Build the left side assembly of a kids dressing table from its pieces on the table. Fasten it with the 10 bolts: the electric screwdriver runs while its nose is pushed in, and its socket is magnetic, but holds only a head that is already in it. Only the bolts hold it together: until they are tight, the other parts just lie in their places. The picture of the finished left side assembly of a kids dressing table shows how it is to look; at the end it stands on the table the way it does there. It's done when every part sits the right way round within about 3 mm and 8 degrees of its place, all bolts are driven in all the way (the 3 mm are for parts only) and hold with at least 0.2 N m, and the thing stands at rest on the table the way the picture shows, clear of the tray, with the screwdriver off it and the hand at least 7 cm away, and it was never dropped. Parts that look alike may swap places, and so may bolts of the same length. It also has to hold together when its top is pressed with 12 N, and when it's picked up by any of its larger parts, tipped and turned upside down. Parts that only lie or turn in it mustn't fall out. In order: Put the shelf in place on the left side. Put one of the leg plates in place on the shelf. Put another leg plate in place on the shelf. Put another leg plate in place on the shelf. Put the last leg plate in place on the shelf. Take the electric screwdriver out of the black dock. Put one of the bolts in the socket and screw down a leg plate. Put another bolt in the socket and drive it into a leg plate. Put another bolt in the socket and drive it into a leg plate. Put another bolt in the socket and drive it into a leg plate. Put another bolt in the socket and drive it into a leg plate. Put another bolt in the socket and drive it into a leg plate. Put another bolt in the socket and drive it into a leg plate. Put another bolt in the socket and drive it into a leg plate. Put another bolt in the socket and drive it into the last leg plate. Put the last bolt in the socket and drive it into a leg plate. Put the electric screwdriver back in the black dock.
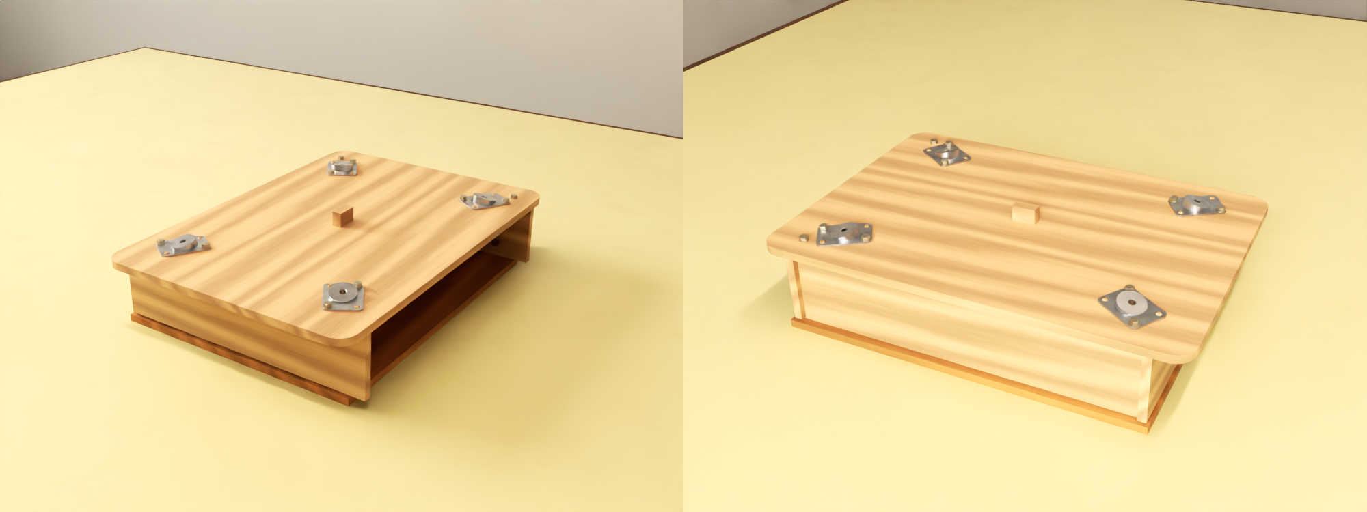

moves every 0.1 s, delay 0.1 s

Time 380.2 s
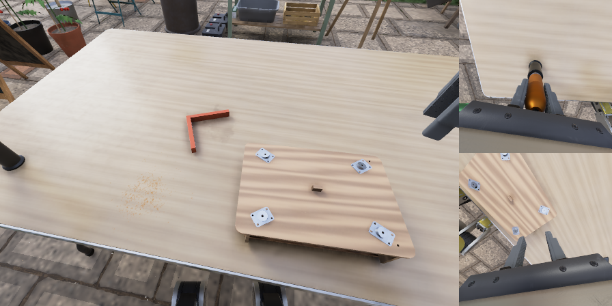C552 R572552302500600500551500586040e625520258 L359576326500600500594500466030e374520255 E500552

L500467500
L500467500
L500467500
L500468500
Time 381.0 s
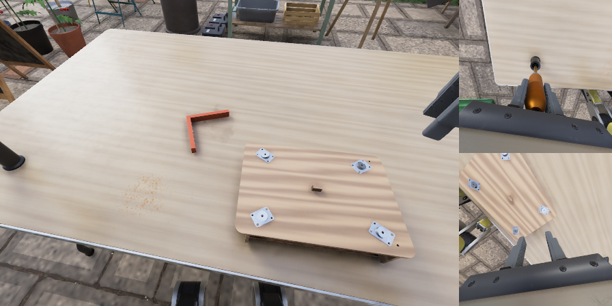C552 R572552302500600500551500586040e625520258 L359550326500600500594500466030e376513258 E500552

hold
hold
hold
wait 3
R499500500 L500499499 B499500503
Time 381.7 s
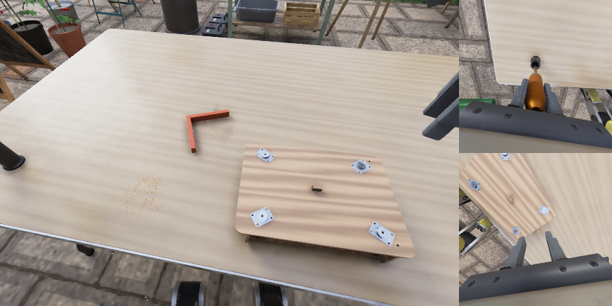C552 R572552302500600500551500586040e625520258 L359547326500600500594500466030e377512259 E500552

R498500502 L497499495500499500500 B498500509
R494500504500498500500 L493499490500498500500 B497500518
R491500507500497500500 L489499486500497500500 B496500526
R490500508501497500500 L488499483500497500500 B495500533
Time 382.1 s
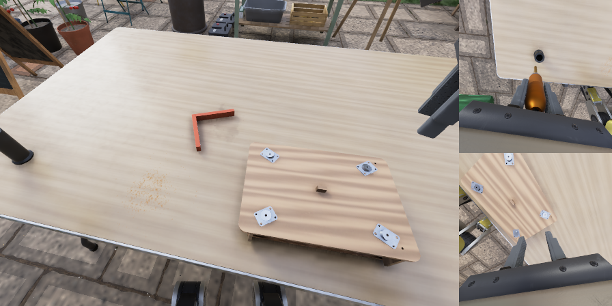C552 R570552304500600500550500587040e624520259 L357547323499600500595501468030e376512259 E500552

R490500508501497500500 L489499483500497500500 B493500540
R491500507500496500500 L489499483500497500500 B492500547
R490500507500496500500 L489499483500497499500 B491499553
R491500507500497500500 L490499484500497500500 B490499559
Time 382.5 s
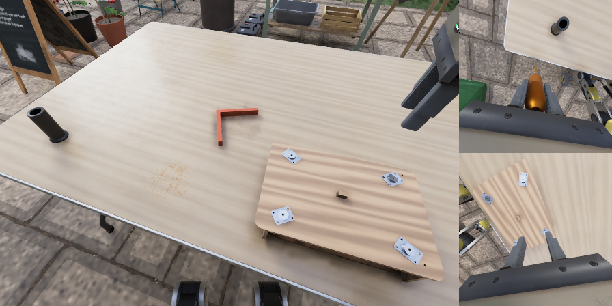C552 R566552307500600500545500589040e622519263 L352547316500600500596500472030e374515255 E500552

R492500506500498500500 L491499485500497500500 B489499565
R492500505500498500500 L491499486500497500500 B488499569
R492500504500498500500 L492499488500498500500 B488499573
R493500504500498500500e497495505 L494499489500498500500 B487499576
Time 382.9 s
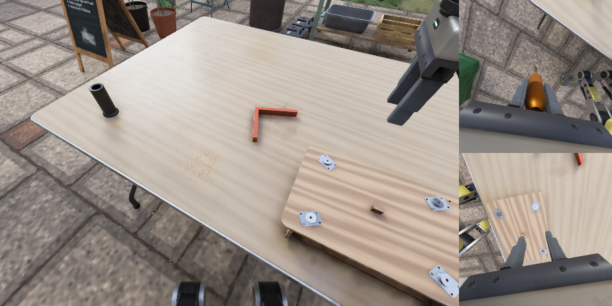C552 R562552310500600500542500591040e620518267 L348547309500600500597500477030e373518251 E500552

R495500504501498500500 L495499491 B487499579
R495499502501498500500 L496499492500499500500 B486499581
R496500502 L497499494 B486499582
L498499496500499500500 B486499581
